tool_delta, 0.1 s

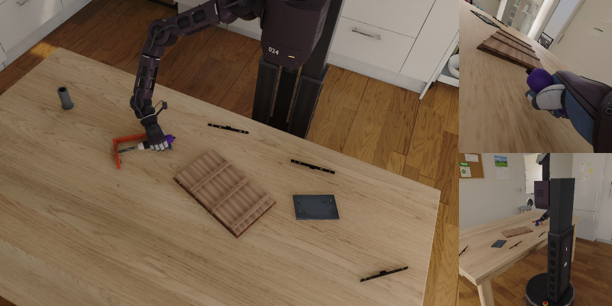R -170 1212 951, 31 93 -20, 32 -30 -90, 0, tips 31 55 86, 16 28 62, 5 27 61, -7 24 57, -19 27 49. Base. Camera 1208, 4 79 62, 100 -6 0

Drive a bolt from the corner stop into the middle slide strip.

R499501500499500500500t497506496i502509480m500511486r499513490l500510492 B500500500
